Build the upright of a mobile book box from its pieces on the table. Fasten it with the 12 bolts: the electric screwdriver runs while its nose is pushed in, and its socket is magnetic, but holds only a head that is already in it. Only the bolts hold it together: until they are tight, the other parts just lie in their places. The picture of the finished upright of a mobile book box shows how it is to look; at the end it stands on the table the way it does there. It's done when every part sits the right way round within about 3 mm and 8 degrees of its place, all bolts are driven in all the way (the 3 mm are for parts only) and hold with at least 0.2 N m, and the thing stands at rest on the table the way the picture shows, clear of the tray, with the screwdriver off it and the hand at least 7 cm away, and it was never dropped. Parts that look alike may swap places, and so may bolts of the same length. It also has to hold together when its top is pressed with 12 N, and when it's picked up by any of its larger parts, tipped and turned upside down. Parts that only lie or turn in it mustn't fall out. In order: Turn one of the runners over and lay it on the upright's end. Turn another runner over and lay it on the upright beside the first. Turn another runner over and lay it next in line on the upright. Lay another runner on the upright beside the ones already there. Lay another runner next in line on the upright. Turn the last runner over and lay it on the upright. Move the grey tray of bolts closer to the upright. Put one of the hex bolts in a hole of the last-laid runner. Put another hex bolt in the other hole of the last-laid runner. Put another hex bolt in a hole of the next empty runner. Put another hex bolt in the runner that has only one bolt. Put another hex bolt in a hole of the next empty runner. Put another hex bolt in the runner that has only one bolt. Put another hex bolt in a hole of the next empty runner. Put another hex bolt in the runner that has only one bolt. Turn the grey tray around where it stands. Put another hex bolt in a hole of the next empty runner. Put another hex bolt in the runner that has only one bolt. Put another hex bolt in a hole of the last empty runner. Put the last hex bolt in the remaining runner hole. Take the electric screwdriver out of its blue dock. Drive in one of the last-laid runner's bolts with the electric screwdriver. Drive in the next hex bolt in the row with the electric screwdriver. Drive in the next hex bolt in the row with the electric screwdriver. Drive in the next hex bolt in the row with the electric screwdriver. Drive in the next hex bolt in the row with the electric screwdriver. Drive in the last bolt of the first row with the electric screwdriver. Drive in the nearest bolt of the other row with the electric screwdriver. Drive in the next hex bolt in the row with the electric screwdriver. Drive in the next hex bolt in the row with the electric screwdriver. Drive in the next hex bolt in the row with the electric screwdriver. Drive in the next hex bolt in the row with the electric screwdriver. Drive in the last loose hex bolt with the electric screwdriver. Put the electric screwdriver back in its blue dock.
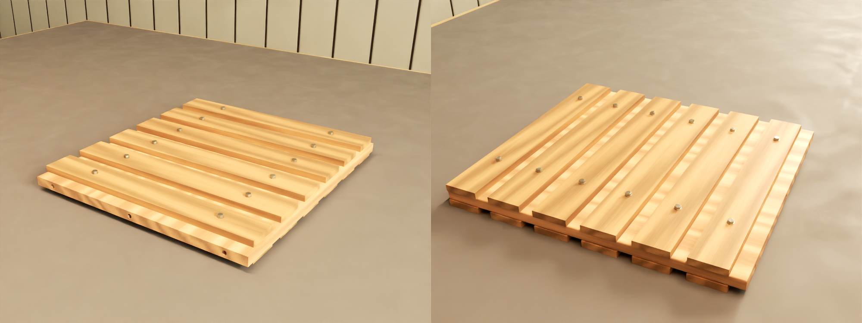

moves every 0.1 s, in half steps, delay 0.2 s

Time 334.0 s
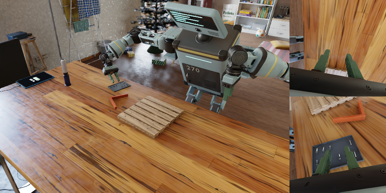C532 R449691618545557431417499444034e486622683 L602637478500600501437500422041e676605475

hold
hold
hold
hold
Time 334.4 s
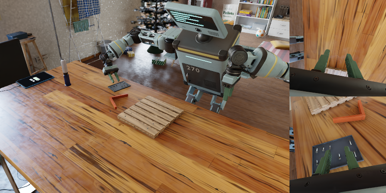C532 R449690618545557431417499444034e486622683 L602637478500600501437500422041e676605475

hold
R500500500500500500478
R500510500
R500520500500498498500
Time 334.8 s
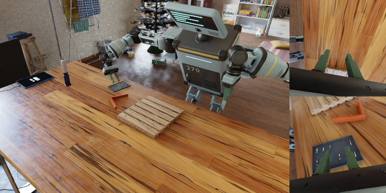C532 R449690618545557431417499444026e486622683 L602637478500600501437500422041e676605475

R500524500
R502520500502498500500
R500516500
R500514500
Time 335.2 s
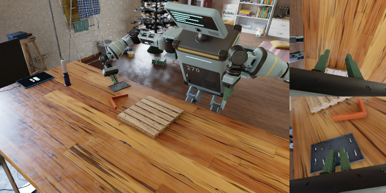C532 R449695618546557432418500443012e484623681 L602637478500600501437500422041e676605475

R500512500
R500510500
R500506500
hold
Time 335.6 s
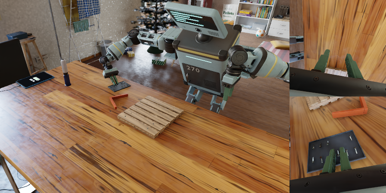C532 R449697618546558433418499443012e483624680 L602637478500600501437500422041e676605475

R500502500
hold
hold
R500502500500500500488
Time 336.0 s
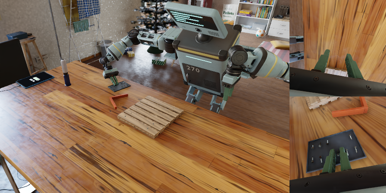C532 R449698618546558432418499443012e483624680 L602637478500600501437500422041e676605475

hold
hold
hold
hold
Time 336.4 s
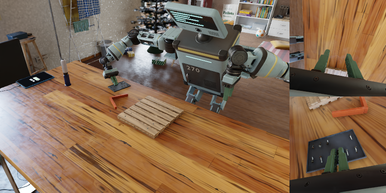C532 R449698618546557432418499443006e483624680 L602637478500600501437500422041e676605475

hold
hold
hold
hold
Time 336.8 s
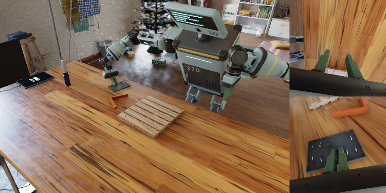C532 R449698618546557432418499443006e483624680 L602637478500600501437500422041e676605475

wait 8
R500500500
R500482500
R501458496
R507438483
R515434466502500502500
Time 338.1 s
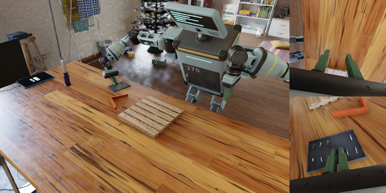C532 R449695618546558433418499443006e485623682 L602637478500600501437500422041e676605475

R516456458506498511500
R514482458512496523500
R518496446515496529500
R525500429516498532500
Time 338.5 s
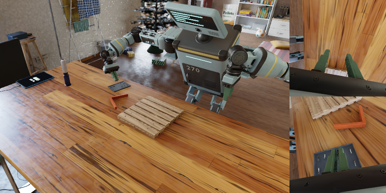C532 R452684611543563435418496442006e488620686 L602637478500600501437500422041e676605475

R529500422518496532500
R527500422519494530500
R527500424519494528500
R527500422519496528500
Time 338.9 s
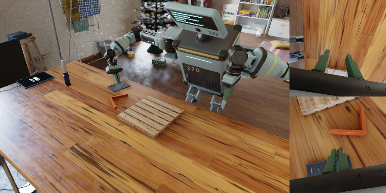C532 R457684596528579446422485439006e486619684 L602637478500600501437500422041e676605475

R527500422519494528500
R529498422521494528500
R527498424521494528500
R525498423521492528500e453516406
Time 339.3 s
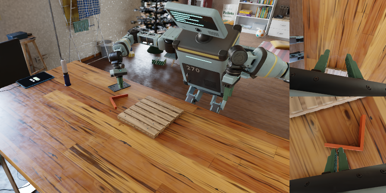C532 R463684579513590459429479432006e478623672 L602637478500600501437500422041e676605475

R525498423523492527500
R527494422524492525500
R527498424524494523500
R527496424526492525500e480500366
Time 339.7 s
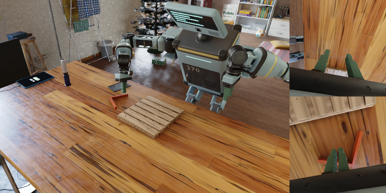C532 R470683560493597478439478424006e468626649 L602637478500600501437500422041e676605475

R529496424526492525500
R529494424524492523500
R531496424527492521500
R529494424528492522500
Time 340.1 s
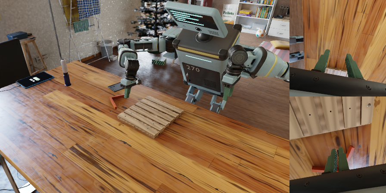C532 R476682543476597495447483417006e466626620 L602637478500600501437501422041e676604476

R522494439527492521500
R516496456525492519500e534484407
R515504464518494514500e532480427
R515512462511498506500e530482440
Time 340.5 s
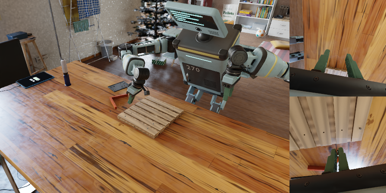C532 R480681531463592511453492412006e473624594 L602637477500600501437501422041e676605476

R510520469
R507530483
R501526492
R500520498
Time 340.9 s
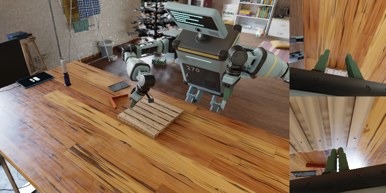C532 R483685524459589518455497411006e478623585 L602637478500600501437501422041e676605475

R502510500
hold
hold
hold
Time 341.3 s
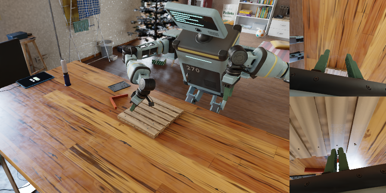C532 R483688523459590517455496411006e478625585 L602637478500600501437500422041e676605475

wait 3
R500504498
R500508498
R500512500
R498512500
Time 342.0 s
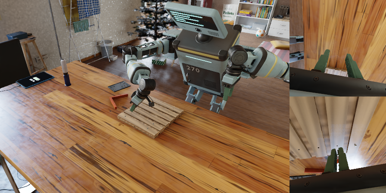C532 R483689523459590517455496411006e478625584 L602637478500600501437500422041e676605475

R498510500
R500508500
R500506500
R500504500
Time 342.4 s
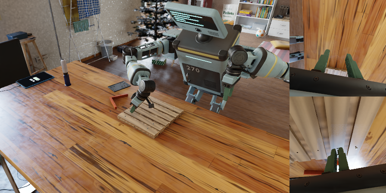C532 R483691523459590517455496411006e478626584 L602637478500600501437500422041e676605475

R500504500
R500504500
R500504500
R500504500
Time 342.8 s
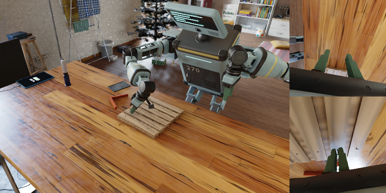C532 R483692523459590517455496411006e478627584 L602637478500600501437500422041e676605475

R500504500
R500504500
R500504500
hold
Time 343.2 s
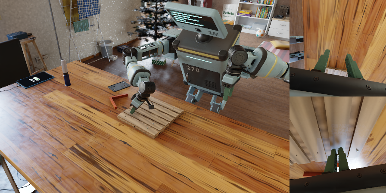C532 R483693523459590517455496411006e479627584 L602637478500600501437500422041e676605475

hold
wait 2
R500502500500500500514
R500502500500500500508
hold
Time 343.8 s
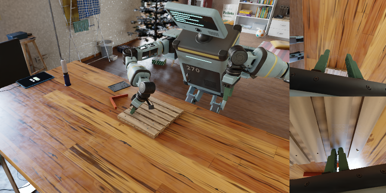C532 R483693523459590517455496411008e479627584 L602637478500600501437500422041e676605475

hold
hold
hold
hold
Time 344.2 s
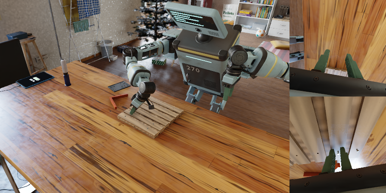C532 R483693523459590517455496411014e479627584 L602637478500600501437500422041e676605475

hold
hold
hold
hold
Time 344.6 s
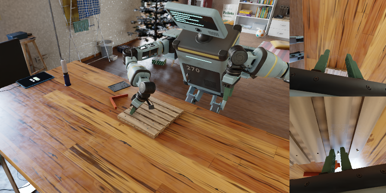C532 R483693523459590517455496411014e479627584 L602637478500600501437500422041e676605475

hold
hold
hold
hold
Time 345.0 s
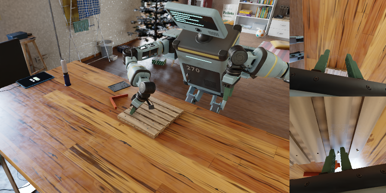C532 R483693523459590517455496411014e479627584 L602637478500600501437500422041e676605475

hold
hold
hold
hold
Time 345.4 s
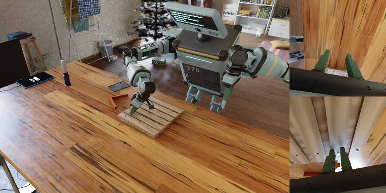C532 R483693523459589517455496411014e479627584 L602637478500600501437500422041e676605475

hold
hold
hold
hold
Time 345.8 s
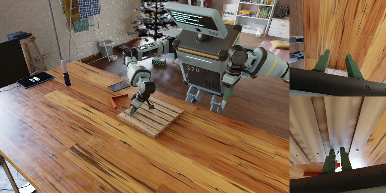C532 R483693523459589517455496411014e479627584 L602637478500600501437500422041e676605475

hold
hold
hold
hold
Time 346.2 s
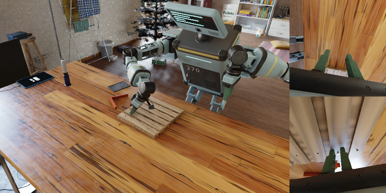C532 R483693523459589517455496411014e479627584 L602637478500600501437500422041e676605475

hold
hold
hold
hold
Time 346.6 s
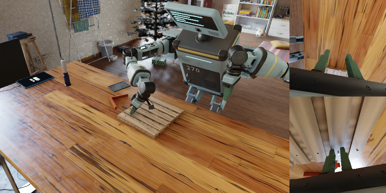C532 R483693523459589517455496411014e479627584 L602637478500600501437500422041e676605475

hold
hold
hold
hold
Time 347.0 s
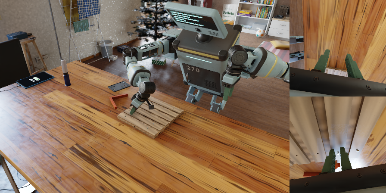C532 R483693523459589517455496411014e479627584 L602637478500600501437500422041e676605475

hold
hold
hold
hold
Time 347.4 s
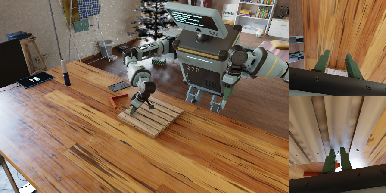C532 R483693523459589517455496411014e479627584 L602637478500600501437500422041e676605475

hold
hold
hold
hold
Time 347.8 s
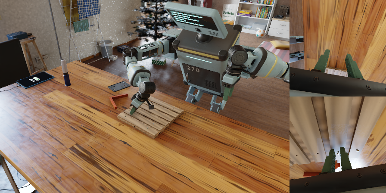C532 R483693523459589517455496411014e479627584 L602637478500600501437500422041e676605475

hold
hold
hold
R498484502
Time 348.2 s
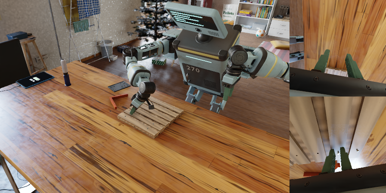C532 R483693523459589517455496411014e479627584 L602637478500600501437500422041e676605475

R500460502500500500520
R495442515498500500500
R489440535494502497500
R487456546487504492500
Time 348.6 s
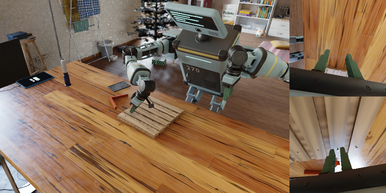C532 R483687524459590517455496411027e477624586 L602637478500600501437500422041e676605475

R487480548477506483500
R485500556472508478500
R483506570472508476500
R482506576472508476500
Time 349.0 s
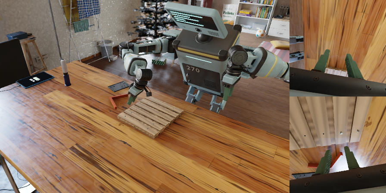C532 R480680534467594506451489413034e469622605 L602637478500600501437500422041e676605475

R479506578472508476500
R477504577474510475500
R479504579475510473500
R481504578475508473500
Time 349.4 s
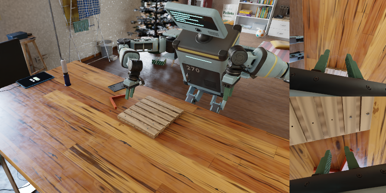C532 R476681550484598487443480420034e466625636 L602637478500600501437500422041e676605475

R481504580475508473500
R481502578477508473500
R481502578477508473500
R481500578477508471500
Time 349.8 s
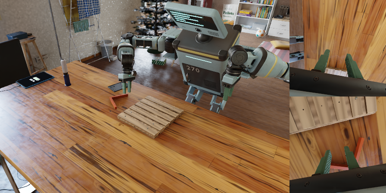C532 R472682567503595469434478428034e474624664 L602637478500600501437500422041e676605475

R481500578479506470500
R479500578479506470500e551492566
R477502577479506470500
R480500576480506468500
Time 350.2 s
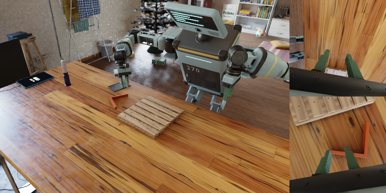C532 R468682584520586453426482435034e485621683 L602637478500600501437500422041e676605475

R484500576480504468500
R486500563480504468500
R489500547482504468500e507512507
R490510545486502475500
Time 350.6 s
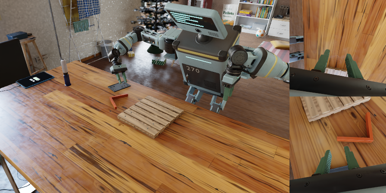C532 R464682601536571439420491441034e492620690 L602637478500600501437500422041e676605475

R486524554491500484500
R487536546496500491500
R491544525
R497534507
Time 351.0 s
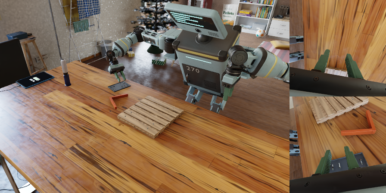C532 R461685612546558432418498443034e492622690 L602637478500600501437500422041e676605475

R500514502
hold
hold
hold
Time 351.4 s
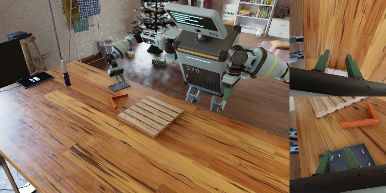C532 R460691614546557432418499443034e491622688 L602637478500600501437500422041e676605475

hold
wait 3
R500502500500500500478
R500512500500498500500
R502522500500494500500
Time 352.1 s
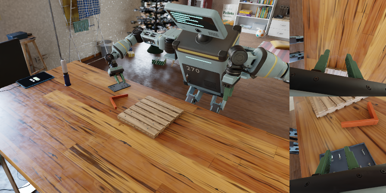C532 R460691614546557432418499443030e491622688 L602637478500600501437500422041e676605475

R500522500500494500500
R500520498500496498500
R502516500
R502514500
